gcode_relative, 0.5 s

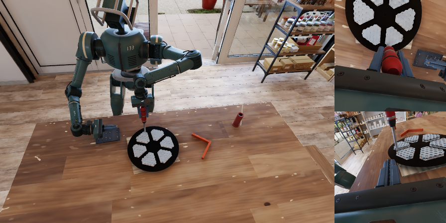R 472 -12 100, -24 96 -14, 97 24 0, 2. L 458 164 210, 25 6 -97, 24 -97 0, 30. Base. Camera 1100 282 983, -66 1 -75, -2 100 4

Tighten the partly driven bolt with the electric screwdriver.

T1 G91 G1 X0.0 Y0.0 Z0.0 A0.0 B0.0 C0.0 S0.0
T2 G91 G1 X0.5 Y0.3 Z-5.4 A0.0 B0.0 C0.0 S0.0
